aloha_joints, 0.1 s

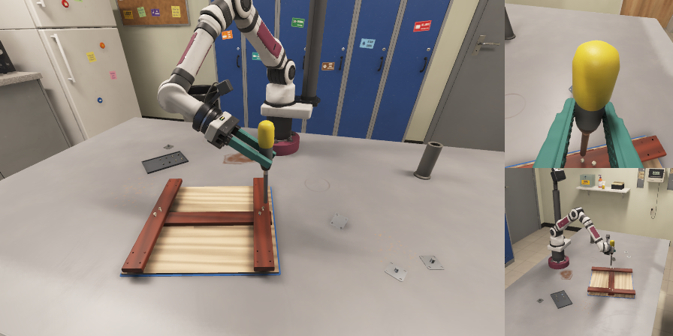R joints 20 45 89 25 99 13, 429 57 184, 0 87 -50, 100 0 0, 30. Camera 867 158 434, -81 -26 -52, -29 96 -2
[0.345, 0.793, 1.550, 0.441, 1.722, 0.220, 0.37]

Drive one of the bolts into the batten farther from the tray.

[0.352, 0.807, 1.546, 0.439, 1.720, 0.210, 0.00]
